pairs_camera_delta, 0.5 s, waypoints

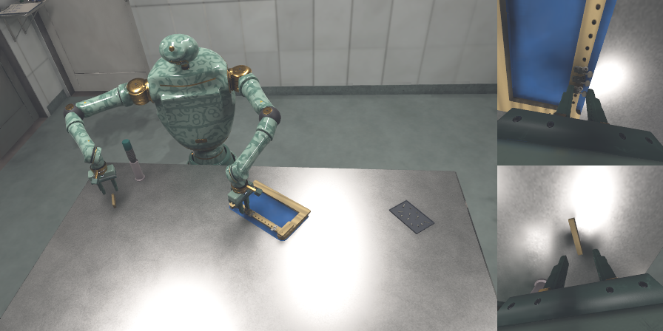R -636 111 1819, 11 74 66, -95 28 -15, 46. L -18 181 1674, 12 74 67, -66 56 -50, 24. Base. Camera 1282, -11 -74 -66

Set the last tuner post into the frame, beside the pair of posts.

R: position x=+0 y=+0 z=+0 | L: position x=+0 y=+4 z=+3 rotation rx=+0.1 ry=+0.0 rz=+0.0 grip=-24 | base forward=+0 left=+0 turn_left=+0.0
